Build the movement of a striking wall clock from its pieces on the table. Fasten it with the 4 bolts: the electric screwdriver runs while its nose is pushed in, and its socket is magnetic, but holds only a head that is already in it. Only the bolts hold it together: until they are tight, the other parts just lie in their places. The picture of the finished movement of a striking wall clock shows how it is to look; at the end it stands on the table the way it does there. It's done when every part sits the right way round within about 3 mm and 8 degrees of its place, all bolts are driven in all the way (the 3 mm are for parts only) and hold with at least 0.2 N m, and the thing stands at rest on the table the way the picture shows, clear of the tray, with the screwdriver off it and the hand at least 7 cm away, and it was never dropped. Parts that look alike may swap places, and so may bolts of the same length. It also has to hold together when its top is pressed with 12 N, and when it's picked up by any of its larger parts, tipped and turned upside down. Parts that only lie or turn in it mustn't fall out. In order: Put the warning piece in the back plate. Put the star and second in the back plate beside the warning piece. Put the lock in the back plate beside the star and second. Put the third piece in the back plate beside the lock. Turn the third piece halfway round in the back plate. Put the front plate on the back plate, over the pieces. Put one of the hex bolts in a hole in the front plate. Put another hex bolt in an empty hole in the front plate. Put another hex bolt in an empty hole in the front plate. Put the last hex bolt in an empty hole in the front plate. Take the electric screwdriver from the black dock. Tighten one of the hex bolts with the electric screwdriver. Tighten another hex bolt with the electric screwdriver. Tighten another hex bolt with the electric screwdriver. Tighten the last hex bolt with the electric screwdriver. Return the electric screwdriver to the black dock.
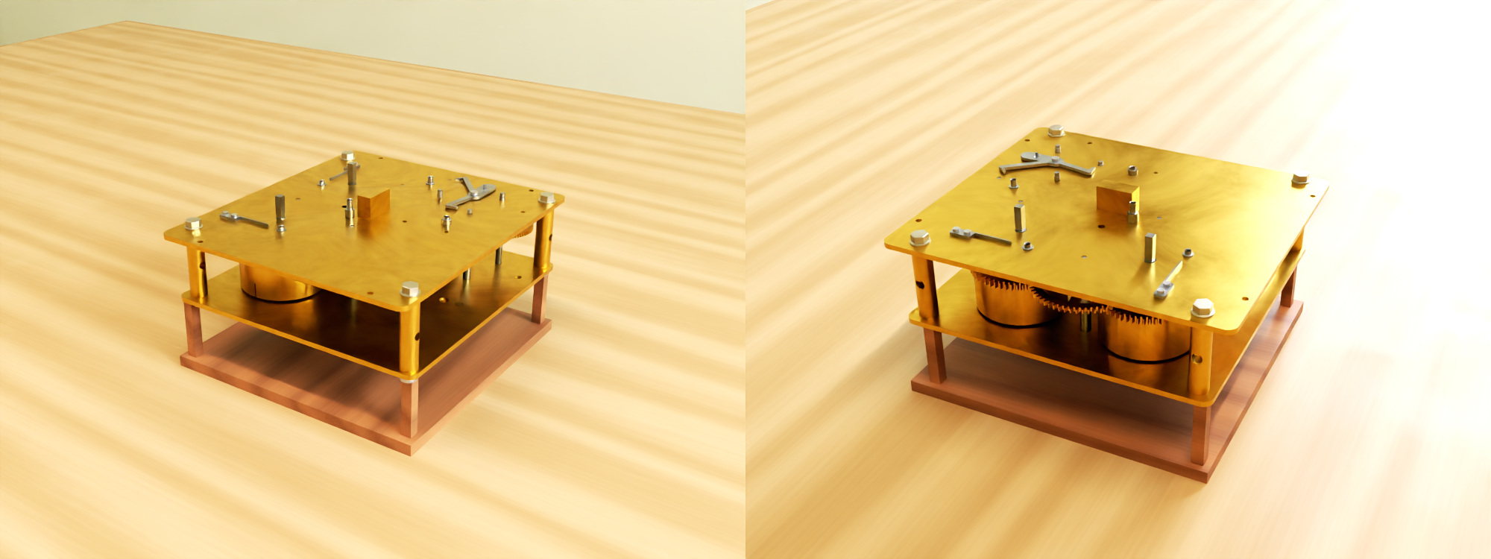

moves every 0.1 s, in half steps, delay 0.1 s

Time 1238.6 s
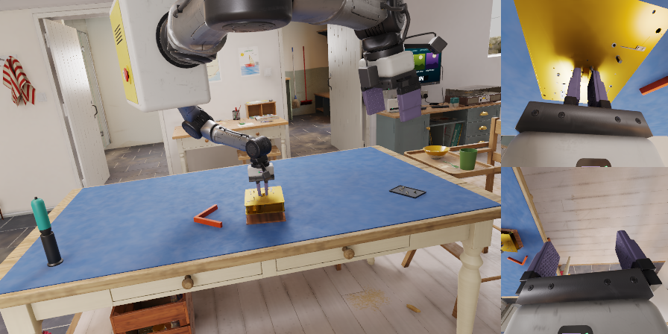C517 R566532418516599503527499404094e501479358 L499622559500600499400500500015e438557609

L503494502500500500500
L503480502
L502462501
L500450500
L500444500
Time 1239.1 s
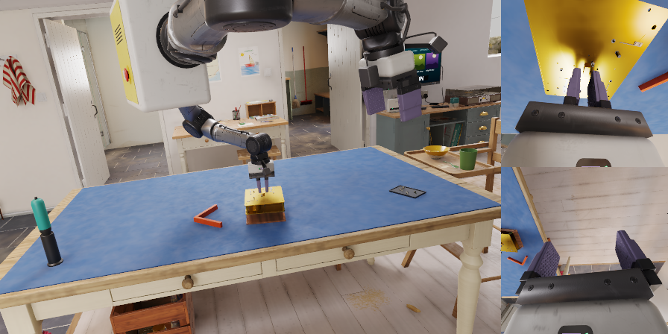C517 R566532418516599503527499404094e501479358 L500618559500600499400500500016e439556611

L500440500
L500450500
L500464500
L498482499
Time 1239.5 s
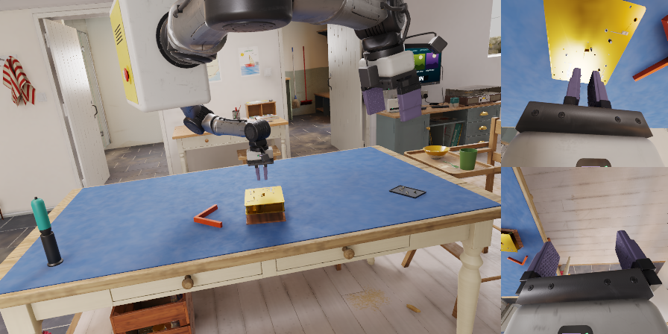C517 R566532418516599504527499404094e501479358 L500606559500600499400500500016e440553614

L500494500
hold
hold
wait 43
B501500498
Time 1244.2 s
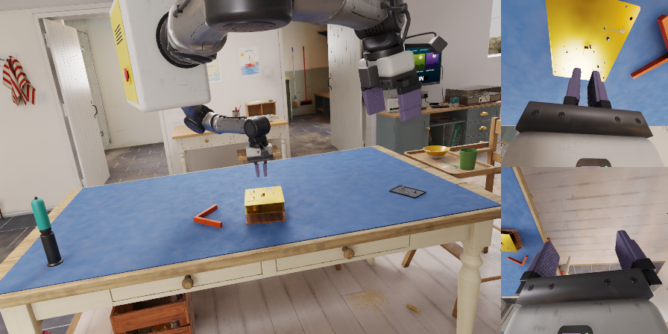C517 R566532418516599503527499404094e501479358 L500603559500600499400500500016e440552614

B503500491
B505499482
B508497472
B511497463
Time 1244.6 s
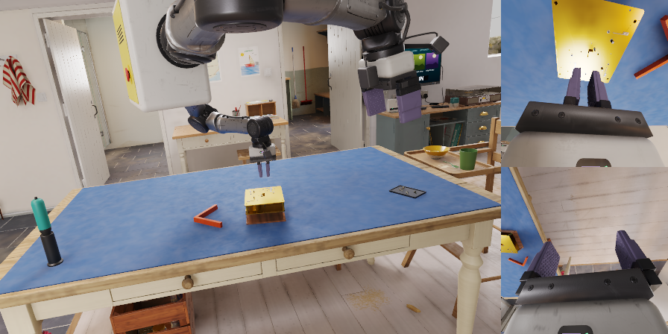C517 R564532412516599503522499402094e497479355 L505603556500600499400500505016e448552614

B515497454
B517497447
B520497439
B523497433
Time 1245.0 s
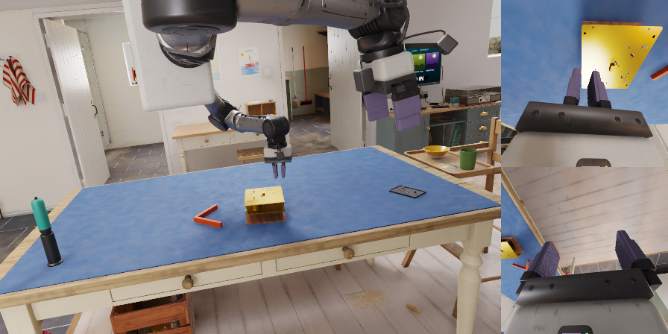C517 R558532398517599500509499400094e486479351 L518603548500600499402500518016e466552614

B525498429
B526500424
B527501421
B528502419
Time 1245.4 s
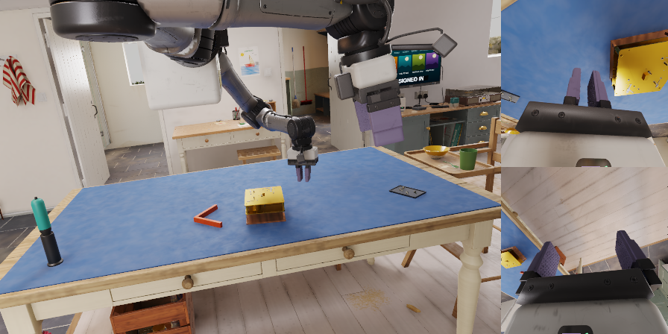C517 R544532378516599497487499401094e464479347 L539603533500600499408500539016e500552609

B529505418
B528507418
B527508421
B525509424
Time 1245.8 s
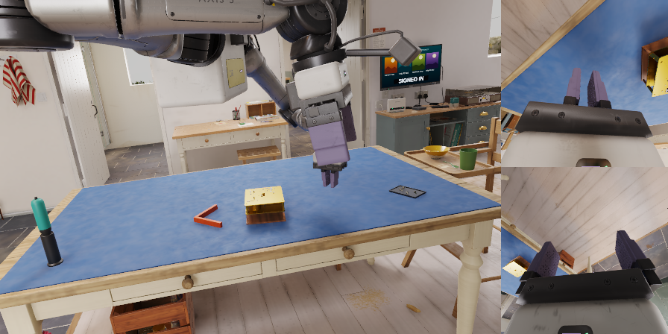C517 R525532362515599493463499407094e439479351 L557603514500600500420500560016e538552596

B523510427
B521510432
B518510438
B515510445
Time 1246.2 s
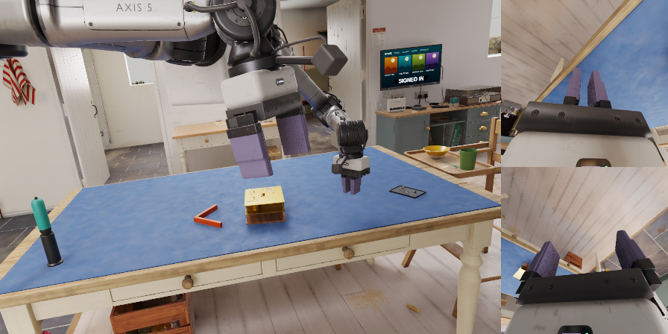C517 R504532355513599490444499417094e418479363 L568603497499600499435500576016e568552580

B512509453
B510507461
B508506470
B505504479
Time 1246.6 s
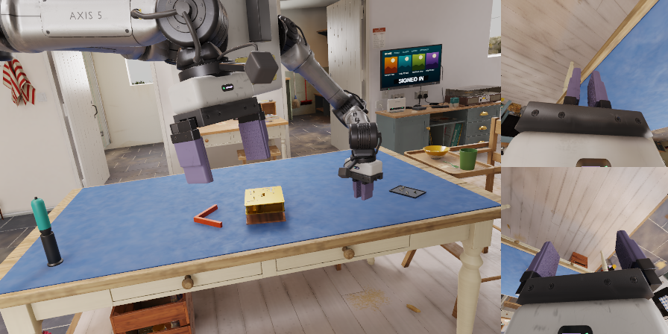C517 R489532354512599488433499426094e404479376 L573603485499600499447500585016e588552565

B502502489
hold
L499500502
hold
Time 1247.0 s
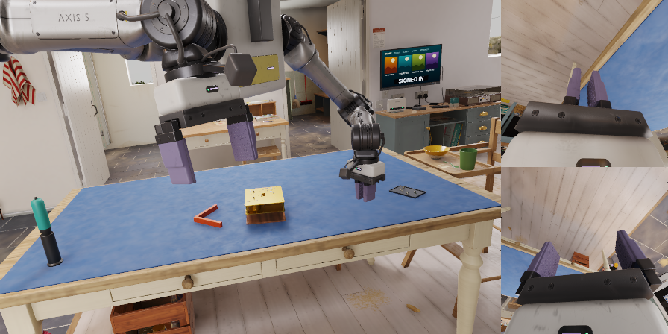C517 R487532354511599488431499427094e402479378 L573603484499600500448500586016e590552563

hold
hold
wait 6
L506502506500496500497
L518504517500490500500
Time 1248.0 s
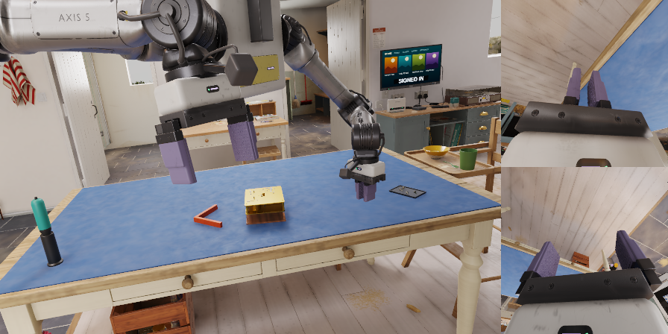C517 R487532354511599488431499427094e402479378 L573603484499600500448500586016e590552564

L531504533500482500507
L541506547500474500500
L550508558500468500500
L556508560500464500500
